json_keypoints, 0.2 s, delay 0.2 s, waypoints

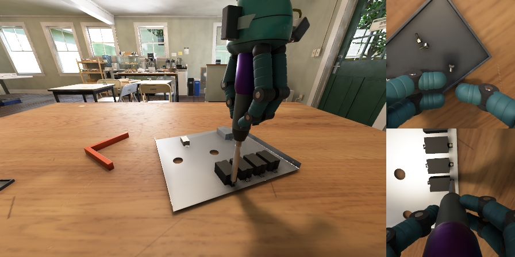R 410 -81 162, 1 -1 -100, -94 -35 -1, 20, tips 0 -19 145, 12 18 146, -12 18 147. L 345 446 36, -4 -5 -100, -64 -76 6, 9, tips 0 13 129, 12 -12 131, -12 -13 131. Base. Head 0 24. Camera 194 0 232, 91 0 -41, 0 -100 0
{"right": {"points": [408.7, -79.4, 282.2, 428.7, -73.8, 162.4, 391.6, -87.5, 162.1], "thumb": [0.0, -18.7, 145.1], "index": [11.5, 17.7, 145.8], "middle": [-11.5, 18.3, 146.6]}, "left": {"points": [350.2, 451.3, 155.3, 335.8, 434.6, 36.5, 354.3, 456.6, 34.6], "thumb": [0.0, 13.4, 129.3], "index": [11.5, -12.3, 130.6], "middle": [-11.5, -12.7, 130.7]}, "base": [0.0, 0.0, 0.000], "head": [0.000, 0.420]}

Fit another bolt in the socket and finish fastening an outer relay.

{"right": {"points": [408.6, -79.5, 278.2, 422.0, -76.3, 158.4, 398.4, -85.0, 158.1], "thumb": [0.0, 11.5, 129.0], "index": [11.5, -4.6, 135.9], "middle": [-11.5, -9.5, 132.8]}, "left": {"points": [351.0, 447.4, 129.3, 338.3, 430.6, 10.4, 355.8, 452.6, 8.7], "thumb": [0.0, 14.1, 130.0], "index": [11.5, -12.4, 130.9], "middle": [-11.5, -11.8, 130.7]}, "base": [0.0, -0.4, 0.000], "head": [0.000, 0.422]}
